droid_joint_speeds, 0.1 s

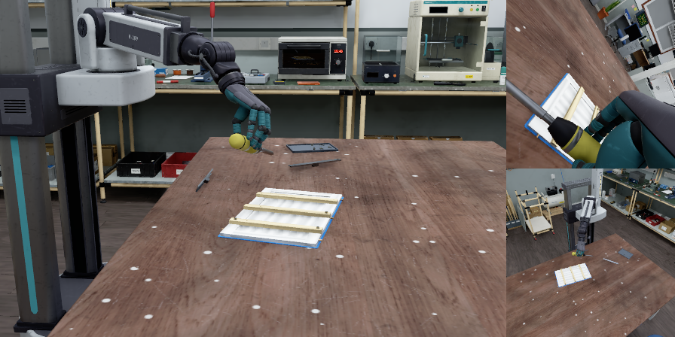R joints 42 83 19 -1 -42 -29, 504 -416 886, -11 -31 -94, 94 -33 -1, 28, tips 15 22 122, 20 66 123, 4 66 123, -13 65 120, -28 61 108. Torso joints 645. Base. Camera 617 -1675 1165, -8 96 -26, 100 8 0

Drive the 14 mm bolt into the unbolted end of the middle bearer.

[-0.04, 0.02, 0.013, -0.80, -0.11, 0.84, 0.86, 0.000, 0.000, 0.000, 0.000, 0.000, 0.000, 0.000, 0.000, 0.000, 0.000, 0.000, 0.000, 0.000, 0.000, 0.000, 0.000, 0.000, 0.000, 0.00]
